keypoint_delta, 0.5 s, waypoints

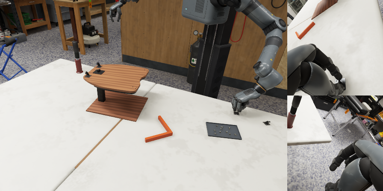R -213 353 1649, 0 100 1, -98 0 -20, 12, tips 17 26 123, 25 67 125, 6 44 75, -13 40 67. L 509 622 856, 0 100 1, 99 0 10, 0, tips 16 -33 123, 24 -56 125, 6 -44 66, -13 -41 59. Base. Camera 1406, 1 54 84, 100 -2 0

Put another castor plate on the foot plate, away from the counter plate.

R500500500504500501495500499t500500500i500500500m500500500r500500500 L483468499495499501504499500t502494499i499507498m500499499r500500500 B500500500
